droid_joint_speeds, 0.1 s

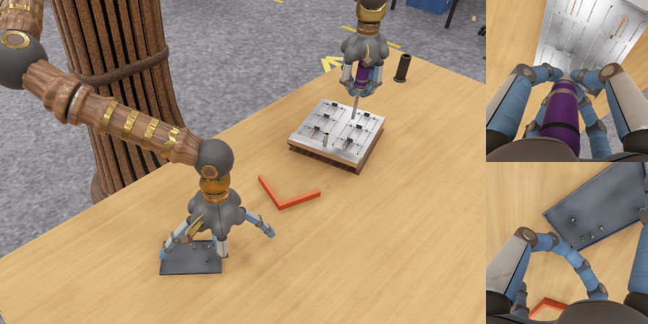R joints 38 78 -110 72 84 -68 -112, 777 -279 793, 0 0 -100, -87 50 0, 0, tips 0 -7 163, 132 0 168, 0 8 163, -132 0 168. L joints 52 64 -78 95 62 -101 118, 727 324 950, 5 1 -100, -15 -99 -2, 19, tips 0 20 177, 22 0 178, 1 -18 177, -17 0 178. Torso joints 368. Base. Camera 1260 -660 1630, -53 51 -68, 69 72 0

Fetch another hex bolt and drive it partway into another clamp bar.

[0.00, 0.00, 0.00, 0.00, 0.00, 0.00, 0.00, 1.00, 0.000, 0.000, 0.000, 0.000, 0.000, 0.000, 0.000, 0.000, 0.000, 0.000, 0.000, 0.000, 0.00, 0.00, 0.00, 0.00, 0.00, 0.00, 0.00, 0.98, 0.000, 0.000, 0.000, 0.000, 0.000, 0.000, 0.000, 0.000, 0.000, 0.000, 0.000, 0.000, 0.000, 0.000, 0.000, 0.00]
